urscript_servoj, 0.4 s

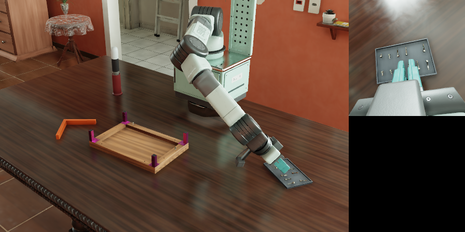R joints -23 90 56 64 -22 53 -96, 269 497 40, -57 34 -74, 51 86 0, 10. Camera 1365 983 815, -67 -58 -46, -65 76 0
servoj([-0.4027, 1.5639, 0.9712, 1.1212, -0.3905, 0.9213, -1.6772])
rq_move(228)

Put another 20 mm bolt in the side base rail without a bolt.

servoj([-0.4047, 1.5710, 0.9692, 1.1161, -0.3925, 0.9179, -1.6811])
